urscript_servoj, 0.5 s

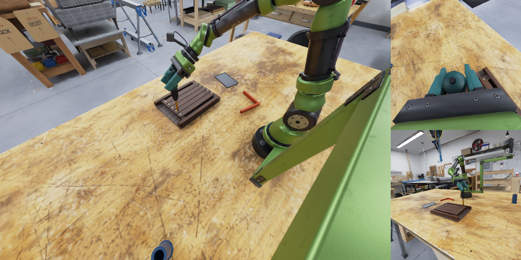R joints -6 17 3 107 48 57 63, 438 220 215, 24 72 -65, 95 -33 -1, 41. Camera 32 450 536, 41 -40 -82, -69 -72 0
servoj([-0.1090, 0.2959, 0.0582, 1.8642, 0.8307, 0.9908, 1.0966])
rq_move(143)

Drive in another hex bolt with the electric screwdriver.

servoj([-0.1085, 0.3369, 0.0538, 1.8203, 0.8312, 0.9859, 1.1052])
rq_move(169)
